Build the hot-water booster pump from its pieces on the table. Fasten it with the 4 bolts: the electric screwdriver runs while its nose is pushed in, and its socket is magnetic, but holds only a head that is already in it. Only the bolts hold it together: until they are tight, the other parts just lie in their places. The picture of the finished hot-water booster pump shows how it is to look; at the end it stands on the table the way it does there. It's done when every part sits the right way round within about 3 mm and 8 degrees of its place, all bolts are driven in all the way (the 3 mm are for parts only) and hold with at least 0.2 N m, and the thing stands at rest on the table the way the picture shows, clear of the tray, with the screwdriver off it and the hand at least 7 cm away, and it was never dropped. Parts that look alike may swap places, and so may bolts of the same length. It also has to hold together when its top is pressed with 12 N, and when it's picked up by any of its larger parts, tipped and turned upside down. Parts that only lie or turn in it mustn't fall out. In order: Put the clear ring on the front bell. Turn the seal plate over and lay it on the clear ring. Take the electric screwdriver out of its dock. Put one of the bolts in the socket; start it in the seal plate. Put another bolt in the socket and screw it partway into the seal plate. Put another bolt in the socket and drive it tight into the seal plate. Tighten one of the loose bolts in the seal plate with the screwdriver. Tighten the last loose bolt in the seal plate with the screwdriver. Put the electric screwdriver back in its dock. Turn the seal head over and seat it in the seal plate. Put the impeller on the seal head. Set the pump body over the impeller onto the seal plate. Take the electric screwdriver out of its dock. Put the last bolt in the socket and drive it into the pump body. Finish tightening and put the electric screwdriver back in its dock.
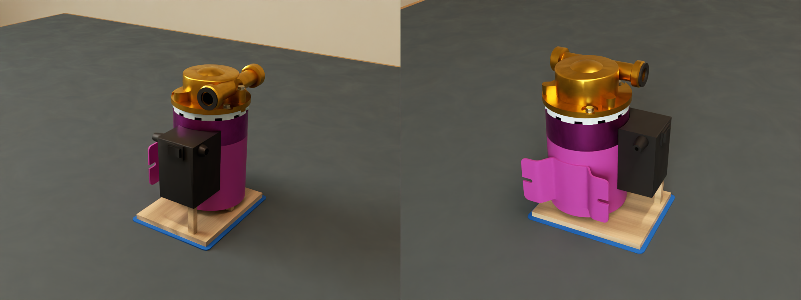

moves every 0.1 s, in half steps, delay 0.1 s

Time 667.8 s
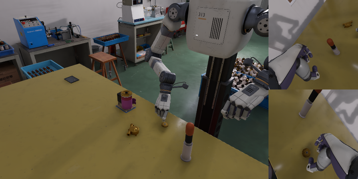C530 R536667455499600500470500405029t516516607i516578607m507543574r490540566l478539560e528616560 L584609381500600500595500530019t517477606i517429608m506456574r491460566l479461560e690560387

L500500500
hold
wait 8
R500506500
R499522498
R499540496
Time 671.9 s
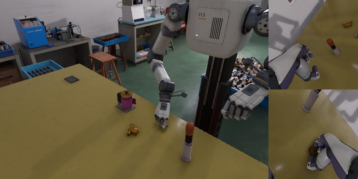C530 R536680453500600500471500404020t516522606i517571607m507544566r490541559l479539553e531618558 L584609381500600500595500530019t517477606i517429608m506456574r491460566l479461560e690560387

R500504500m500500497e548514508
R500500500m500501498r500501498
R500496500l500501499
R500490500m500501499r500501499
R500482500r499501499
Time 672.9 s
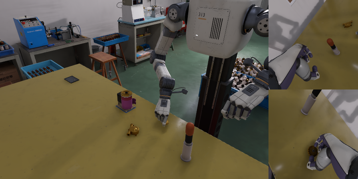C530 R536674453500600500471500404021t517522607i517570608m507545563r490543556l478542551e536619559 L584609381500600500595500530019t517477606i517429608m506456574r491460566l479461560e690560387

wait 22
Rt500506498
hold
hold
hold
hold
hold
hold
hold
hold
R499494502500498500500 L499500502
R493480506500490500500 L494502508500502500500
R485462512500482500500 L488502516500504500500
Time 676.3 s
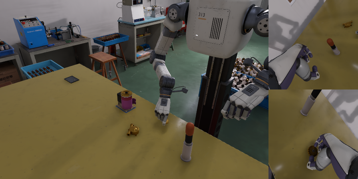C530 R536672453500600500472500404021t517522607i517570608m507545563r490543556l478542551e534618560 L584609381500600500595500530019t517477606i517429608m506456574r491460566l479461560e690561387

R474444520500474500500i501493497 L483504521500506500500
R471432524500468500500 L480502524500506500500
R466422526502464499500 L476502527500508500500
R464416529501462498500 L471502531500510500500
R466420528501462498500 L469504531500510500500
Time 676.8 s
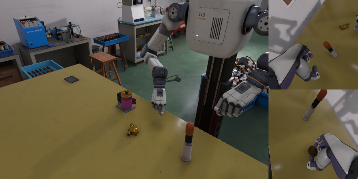C530 R529656459499600500497500400021t517522607i517570607m507545563r490543556l478542551e514606565 L579610387500600500597500524019t517477606i517429608m506456574r491460566l479461560e684572387

R464426529501462498500 L468504536500510500500
R462436527502462499500 L469504538500512500500
R462446527500462500500 L467504538500512500500
R464458529499462498500 L465504539500512500500
R465468530501462498500 L466506541500510500500
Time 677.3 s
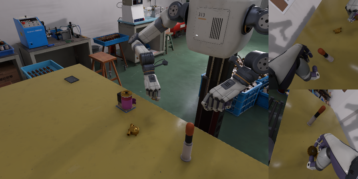C530 R520639466499600500531501405021t517522607i517570607m507545563r490543556l478542551e498588570 L570611396500600500599500514019t517477606i517429608m506456574r491460566l479461560e672584386

R467480530502462499500 L466508541500510500500
R465486530502460499500 L466510541500512500500
R463494531501462498500 L465508539500512500500
R461498532501462498500 L463504539500512500500
R463502531502462499500 L464502541502512499500
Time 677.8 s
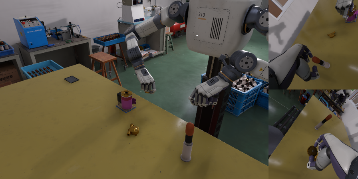C530 R511635474500600502561502420021t517522607i517570607m507545563r490543556l478542551e494579572 L562613407500600500600500504019t517477606i517429608m506456574r491460566l479461560e659593387

R463504531500462500500 L466502541500510500500
R462502529500462500500 L467504540500510500500
R464502527502462499500 L471506537500512500500
R464504527502462499500 L469506540501512502500
R466508528502462499500 L469506538501510502500
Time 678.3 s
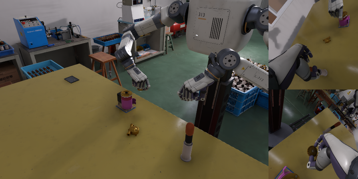C530 R502636482499600502584502445021t517522607i517570607m507545563r490543556l478542551e492577570 L553614417500600500600500494019t517477606i517429608m506456574r491460566l479461560e647599388

R466510528500462500500 L469504538500510500500
R466512528500462500500 L472504535500510500500
R466514528502462499500 L474502532500508500500
R466516528502462501500 L477504529500508500500
R466518528502462501500 L480504524500508500500
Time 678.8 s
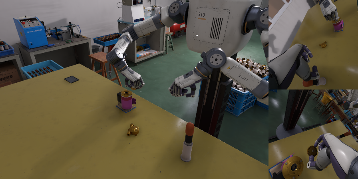C530 R493639489499600502597501476021t517522607i517570607m507545563r490543556l478542551e490578566 L546615426500600500599500486019t517477606i517429608m506456574r491460566l479461560e636603391

R466516528502464499500 L481504522
R470514525502468499500 L483504519502506499500
R473512522500472500500 L484504517
R478510517500476500500 L487502514501504502500
R481508514502480499500t499507498 L489502511501504502500
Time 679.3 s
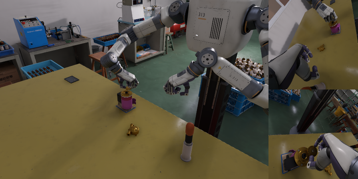C530 R485643496499600502600501505021t517522607i517570607m507545563r490543556l478542551e489579562 L541616431500600501598500481019t517477606i517429608m506456574r491460566l479461560e630604393

R486506510502484501500 L489502511500504500500
R491504507501490502500i501494498 L490502509
R495502505 L495500505500502500500
hold
hold
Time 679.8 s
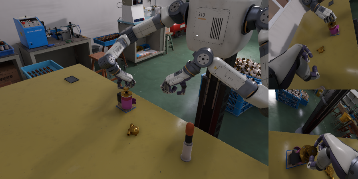C530 R482644497498600503599502515020t516522607i517570607m507545563r490543556l478542551e489579561 L539616433500600501598500478019t517477606i517429608m506456574r491460566l479461560e628604393

Rt501506497
hold
hold
hold
hold
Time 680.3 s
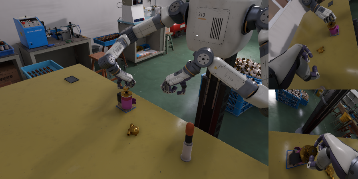C530 R482644498498600503599502514020t516522607i517570607m507545563r490543556l478542551e489579561 L539616433500600501598500478019t517477606i517429608m506456574r491460566l479461560e628604393

Ri501493498
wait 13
Rt500506498
hold
hold
R501502498501500502500
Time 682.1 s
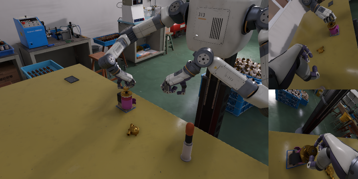C530 R482644498498600503599502514020t516522607i517570608m507545563r490543556l478542551e489579561 L539616433500600501598500478019t517477606i517429608m506456574r491460566l479461560e628604393

R501512496505500509500
R503520495506500515500
R501522498506500515500
R502520499503500510500
R502516499501500504500
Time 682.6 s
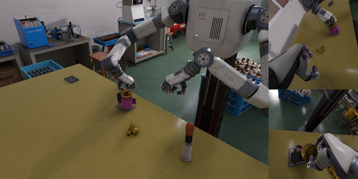C530 R482649497488599507598511514020t516522607i517570608m507545563r490543556l478542551e489581560 L539616433500600501598500478019t517477606i517429608m506456574r491460566l479461560e628604393

R502510501
R500504500
hold
hold
R500500500
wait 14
R498498499e495494497
hold
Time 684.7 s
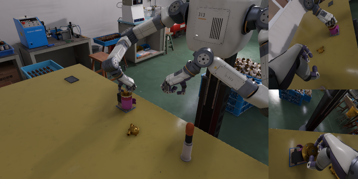C530 R482650497488599507598511515020t516522607i517570608m507545563r490543556l478542551e489581560 L539616433500600501598500478019t517477606i517429608m506456574r491460566l479461560e628604393

hold
hold
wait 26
Ri501493497
hold
hold
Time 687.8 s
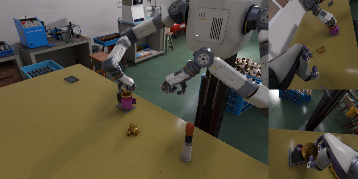C530 R482650497488599507598511515020t516522607i517570608m507545563r490543556l478542551e489580560 L539616433500600501598500478019t517477606i517429608m506456574r491460566l479461560e628604393

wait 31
R500502500
hold
hold
hold
hold
hold
hold
hold
Rt500505498i501494498
Rt500502499i500498499
Rt500499500i500501500
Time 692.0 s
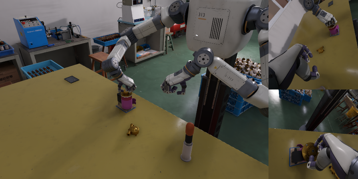C530 R482650497488599507598511514020t516522607i517571608m507545563r490543556l478542551e489580560 L539616433500600501598500478019t517477606i517429608m506456574r491460566l479461560e628604393

Rt500497500i500503500
Rt499495500i499505500
Rt499495500i499506500m500499505r500498504l501498503
Rm500499506r500498506l501497503
Rt500498500m500500506r500499504l500499504
